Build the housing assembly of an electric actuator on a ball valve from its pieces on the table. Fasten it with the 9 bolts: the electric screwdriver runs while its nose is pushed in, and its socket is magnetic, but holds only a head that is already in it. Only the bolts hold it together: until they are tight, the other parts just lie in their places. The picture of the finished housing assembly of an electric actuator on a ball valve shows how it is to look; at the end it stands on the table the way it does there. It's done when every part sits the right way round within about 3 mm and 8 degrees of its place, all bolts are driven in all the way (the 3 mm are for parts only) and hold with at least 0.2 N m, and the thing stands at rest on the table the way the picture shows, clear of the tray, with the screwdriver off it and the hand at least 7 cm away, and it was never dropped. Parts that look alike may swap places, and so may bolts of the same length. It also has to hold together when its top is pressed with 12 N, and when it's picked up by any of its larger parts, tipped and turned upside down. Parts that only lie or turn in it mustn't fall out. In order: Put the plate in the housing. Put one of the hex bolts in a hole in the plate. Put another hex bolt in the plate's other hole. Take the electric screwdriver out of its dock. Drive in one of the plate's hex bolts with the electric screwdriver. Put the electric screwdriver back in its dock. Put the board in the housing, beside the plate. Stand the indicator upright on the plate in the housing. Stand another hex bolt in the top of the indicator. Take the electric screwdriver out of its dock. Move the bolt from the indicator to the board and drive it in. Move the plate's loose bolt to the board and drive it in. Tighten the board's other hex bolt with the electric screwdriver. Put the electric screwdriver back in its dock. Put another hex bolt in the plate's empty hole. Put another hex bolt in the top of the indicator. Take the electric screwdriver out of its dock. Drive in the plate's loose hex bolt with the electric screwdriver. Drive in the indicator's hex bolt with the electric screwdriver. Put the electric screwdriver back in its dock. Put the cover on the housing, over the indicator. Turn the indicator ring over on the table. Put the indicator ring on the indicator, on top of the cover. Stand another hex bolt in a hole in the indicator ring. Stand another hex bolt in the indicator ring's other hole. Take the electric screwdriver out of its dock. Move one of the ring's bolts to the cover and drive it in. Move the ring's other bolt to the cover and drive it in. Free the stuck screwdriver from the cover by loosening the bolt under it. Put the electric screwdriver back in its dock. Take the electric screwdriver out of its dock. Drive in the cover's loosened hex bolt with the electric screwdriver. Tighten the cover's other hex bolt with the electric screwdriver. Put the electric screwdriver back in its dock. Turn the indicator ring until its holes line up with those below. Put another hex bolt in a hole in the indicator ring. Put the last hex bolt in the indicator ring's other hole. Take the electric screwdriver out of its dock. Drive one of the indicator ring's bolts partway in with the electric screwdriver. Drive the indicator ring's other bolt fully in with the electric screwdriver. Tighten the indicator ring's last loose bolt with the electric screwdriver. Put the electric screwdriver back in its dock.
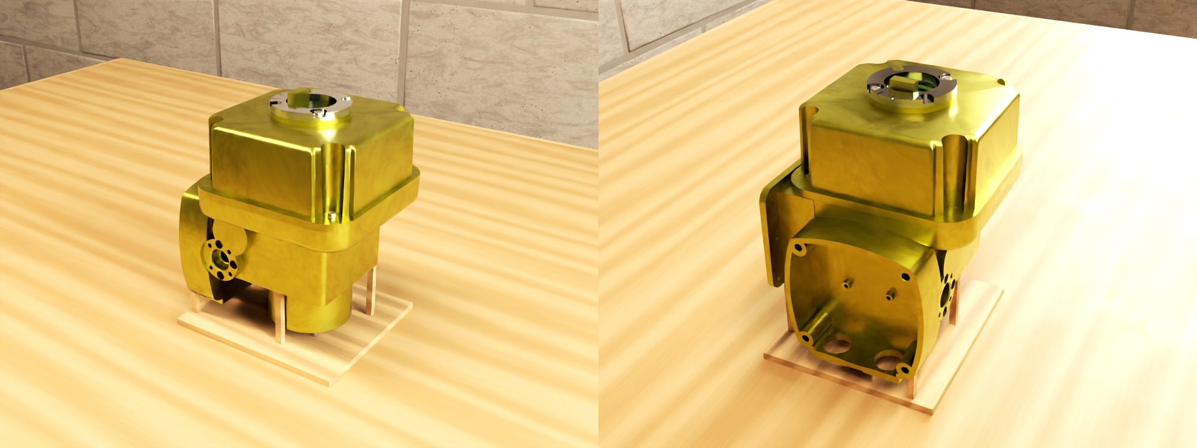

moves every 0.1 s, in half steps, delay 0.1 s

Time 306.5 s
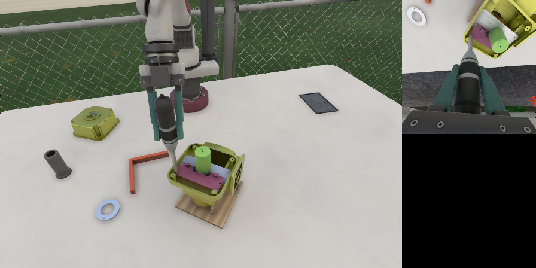C541 R481578337501590457600498499036

hold
hold
hold
R500506500
hold
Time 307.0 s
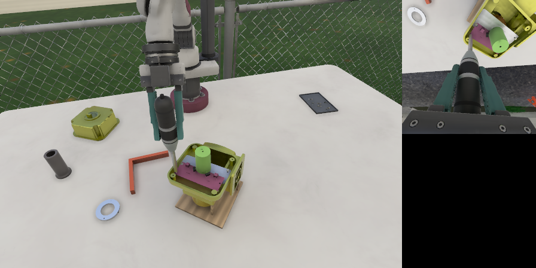C541 R481578337501590457600498499036

hold
R500506500
hold
hold
R500506500
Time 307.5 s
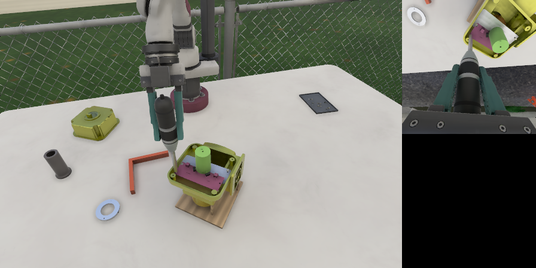C541 R481578337501590457600498499036

hold
hold
R500506500
hold
hold
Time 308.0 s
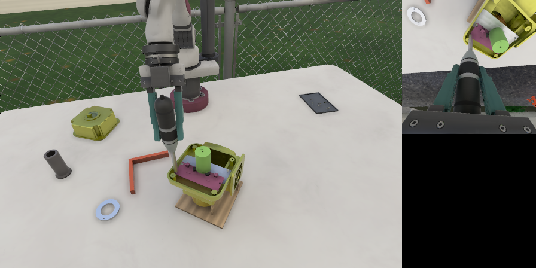C541 R481579337501590457600498499036

hold
hold
hold
hold
hold
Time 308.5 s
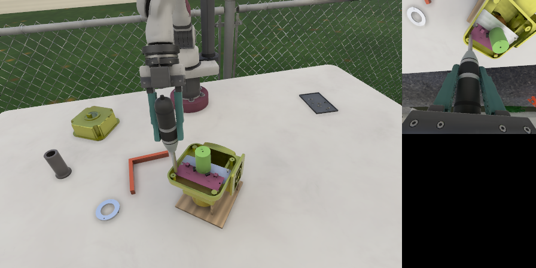C541 R481579337501590457600498499036

hold
hold
hold
hold
hold
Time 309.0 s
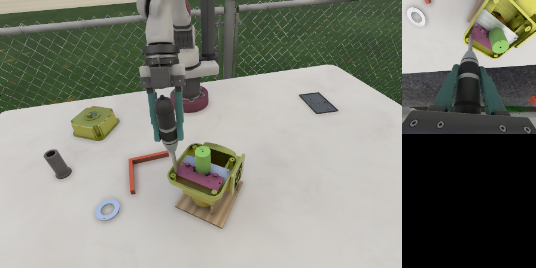C541 R481579337501590457600498499036

hold
hold
hold
hold
hold
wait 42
